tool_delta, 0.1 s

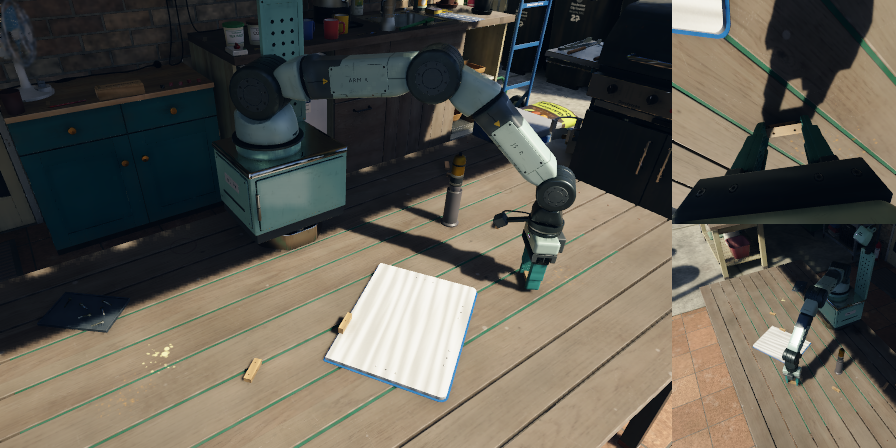R 435 673 818, 0 100 0, 12 0 99, 46. Camera 697, 0 55 84, 100 -1 0

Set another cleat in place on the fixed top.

R511495478500500504490
